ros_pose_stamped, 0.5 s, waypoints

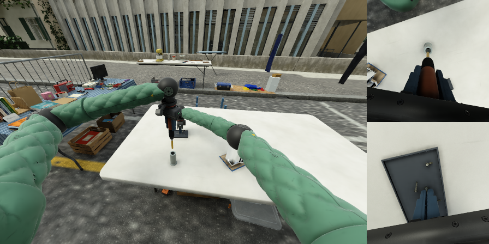R 964 157 15, 0 0 -100, 99 13 0, 2. L 651 153 297, 1 0 -100, 50 87 0, 30. Base. Camera 154 17 679, 82 12 -56, 14 -99 0
right_pose: {position: {x: 0.9639, y: 0.1574, z: 0.0151}, orientation: {x: -0.659, y: -0.752, z: 0.000, w: 0.000}}
right_gripper: {position: 0.0018}
left_pose: {position: {x: 0.6514, y: 0.1525, z: 0.2971}, orientation: {x: 0.257, y: 0.966, z: 0.001, w: 0.003}}
left_gripper: {position: 0.0296}
base: {forward: 0.0000, left: 0.0000, turn_left: 0.000}

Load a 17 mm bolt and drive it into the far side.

right_pose: {position: {x: 0.9647, y: 0.1545, z: 0.0495}, orientation: {x: -0.659, y: -0.752, z: -0.001, w: 0.000}}
right_gripper: {position: 0.0000}
left_pose: {position: {x: 0.6652, y: 0.1430, z: 0.3099}, orientation: {x: 0.167, y: 0.986, z: -0.017, w: 0.015}}
left_gripper: {position: 0.0000}
